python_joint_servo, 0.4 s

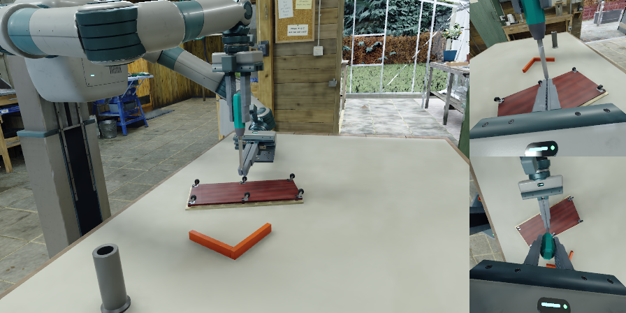R joints 84 24 -79 99 -94 99 1, 599 -73 988, 0 0 -100, 96 -28 0, 28. L joints 54 31 -80 86 -52 35 -79, 599 -60 833, 0 -93 -36, -100 0 0, 1. Torso joints 718. Base. Camera 882 -897 1156, -33 89 -30, 94 33 -5
right.servo_j([1.473, 0.419, -1.387, 1.732, -1.643, 1.729, 0.011])
right.gripper.move(0.028)
left.servo_j([0.941, 0.540, -1.394, 1.499, -0.902, 0.607, -1.378])
left.gripper.move(0.001)
torso.move(0.718)
base.move(0.000, 0.000, 0.000)

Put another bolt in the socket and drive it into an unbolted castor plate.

right.servo_j([1.474, 0.419, -1.386, 1.733, -1.642, 1.729, 0.012])
right.gripper.move(0.000)
left.servo_j([0.941, 0.539, -1.393, 1.497, -0.901, 0.608, -1.378])
left.gripper.move(0.015)
